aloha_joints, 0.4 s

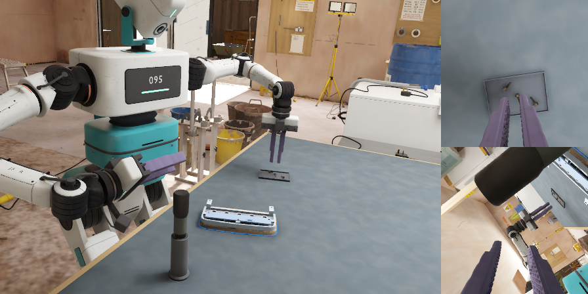R joints 44 73 -59 104 -9 63 -147, 394 -148 234, -2 100 2, -71 0 -71, 39. L joints 74 99 -83 123 -92 82 147, 297 449 68, -1 1 -100, 84 54 0, 15. Torso joints 296. Base. Camera 1008 -716 566, -61 72 -33, 75 66 6
[1.295, 1.735, -1.445, 2.149, -1.614, 1.436, 2.563, 0.12, 0.761, 1.271, -1.031, 1.817, -0.154, 1.091, -2.570, 0.31, 0.296, 0.000, 0.000, 0.000]

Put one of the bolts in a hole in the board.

[1.316, 1.727, -1.541, 2.138, -1.657, 1.362, 2.886, 0.12, 0.754, 1.268, -1.027, 1.813, -0.155, 1.092, -2.575, 0.31, 0.300, 0.000, 0.000, 0.000]
